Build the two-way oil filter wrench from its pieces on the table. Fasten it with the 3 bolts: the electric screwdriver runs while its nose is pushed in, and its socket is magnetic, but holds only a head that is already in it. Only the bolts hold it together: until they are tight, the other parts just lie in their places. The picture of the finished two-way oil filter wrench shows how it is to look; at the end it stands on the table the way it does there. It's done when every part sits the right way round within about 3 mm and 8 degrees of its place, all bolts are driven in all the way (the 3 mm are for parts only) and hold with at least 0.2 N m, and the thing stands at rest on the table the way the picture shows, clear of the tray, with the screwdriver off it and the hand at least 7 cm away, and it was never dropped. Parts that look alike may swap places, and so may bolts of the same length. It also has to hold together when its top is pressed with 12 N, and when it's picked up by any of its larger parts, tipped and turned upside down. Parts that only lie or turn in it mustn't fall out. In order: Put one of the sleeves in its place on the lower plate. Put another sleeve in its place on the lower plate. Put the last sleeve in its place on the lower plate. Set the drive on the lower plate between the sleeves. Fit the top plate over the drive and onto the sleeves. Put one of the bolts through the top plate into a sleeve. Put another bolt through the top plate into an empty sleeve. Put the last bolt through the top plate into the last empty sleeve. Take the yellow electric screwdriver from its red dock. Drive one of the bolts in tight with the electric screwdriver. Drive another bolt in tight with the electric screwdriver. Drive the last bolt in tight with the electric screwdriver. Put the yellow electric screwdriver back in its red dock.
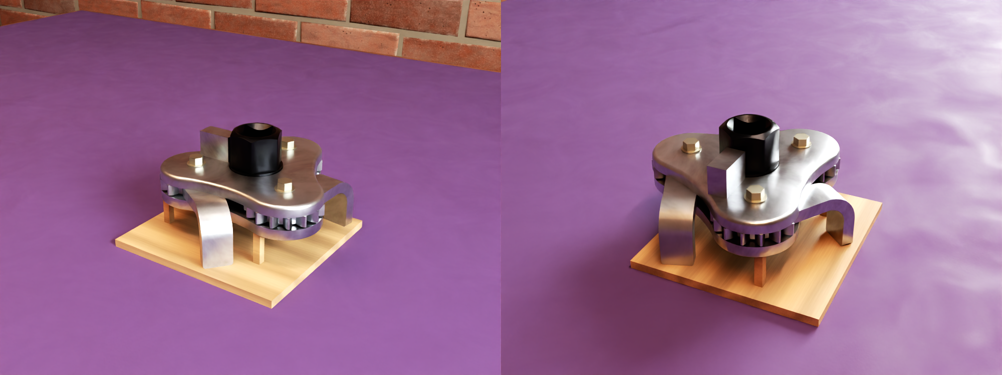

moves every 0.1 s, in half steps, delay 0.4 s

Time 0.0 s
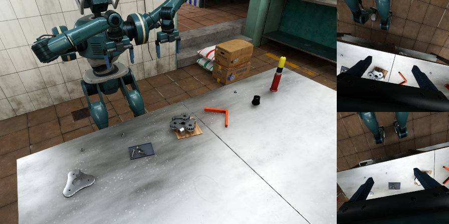C538 R444621498500600500587500549110e380586466 L502628542500600500587500549110e523566614

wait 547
B501502500
B504507500
B507514500
B510520500
B512525500
B514530500
B516533500
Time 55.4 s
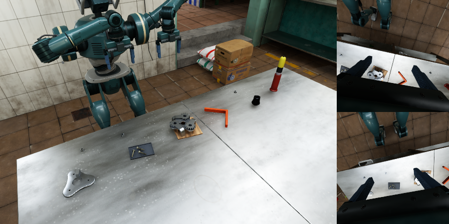C538 R447621498500600500587500549110e383586466 L505628542500600500587500549110e526566614

B517536500
B518537500
B518537501
B518535501
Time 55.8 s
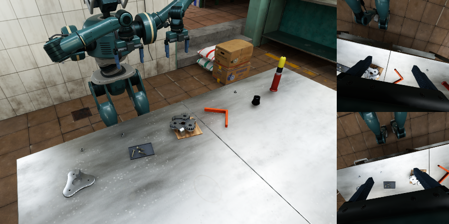C538 R460621499500600500587500548110e396586467 L518628543500600500587500549110e539566615

B517534500
B515531500
B513527500
B510521500
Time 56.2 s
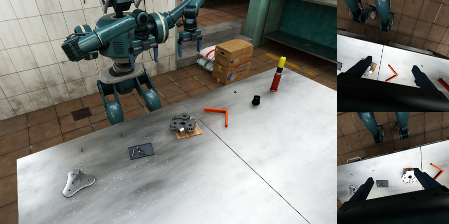C538 R478621500499600500587500549110e413586467 L536628544500600500587500549110e556566616

B508516500
B505510500
hold
hold
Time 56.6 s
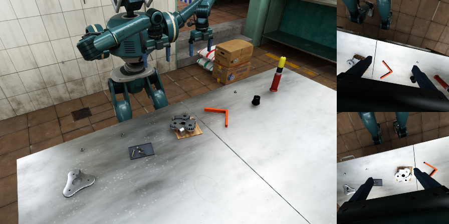C538 R491621501499600500587501549110e426586468 L549628545499600500587500549110e569566616

hold
hold
hold
hold
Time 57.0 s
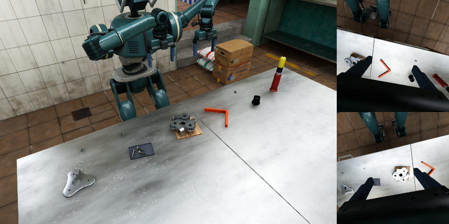C538 R493621501499600500587500549110e429586468 L551628545500600500587500549110e572566616

hold
hold
hold
hold
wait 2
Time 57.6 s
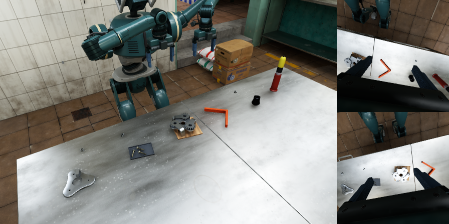C538 R493621501500600500587500549110e429586468 L551628545500600500587500549110e572566616

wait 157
R493500493e488494500
R478498482e467484496
R458504466500500500488e437476495
R437516450e413484492
R424532440500500500478
R423544439
R426560441500500500483
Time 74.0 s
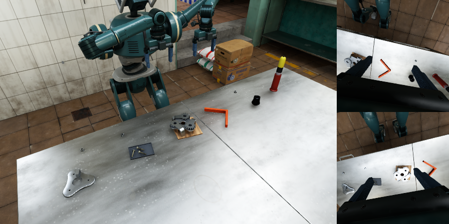C538 R489621497500600500587500549109e422583468 L551628545500600500587500549110e572566616

R431568444e414544498
R433574448499500502482
R435578449
R438584451500500500482
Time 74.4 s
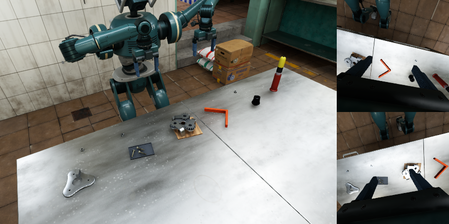C538 R473630485500600500587500549078e402589465 L551628545500600500587500549110e572567616

R442588454
R444590457500500500483
R447592460
R452594460
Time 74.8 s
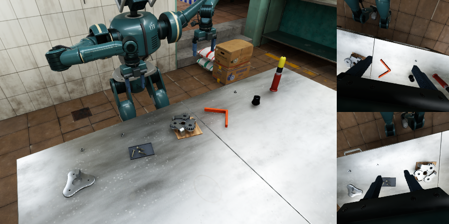C538 R460646474500600500587500549051e385599467 L551628545499600500587500549110e572566616

R457596463e466528516
R460598465 Le500502500
R466594471
R471582479
